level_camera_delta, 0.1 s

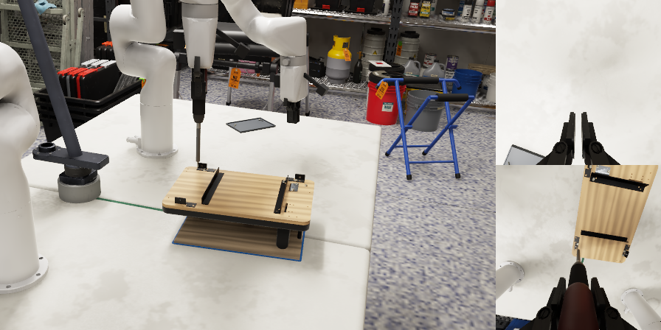R -91 309 1121, 1 100 -1, -1 -1 -100, 34. L 162 482 1481, 9 99 -6, -50 -1 -87, 8. Camera 610, 2 40 91, 100 -5 0

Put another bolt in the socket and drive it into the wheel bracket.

R500499500500500500466 L492505528503461504502
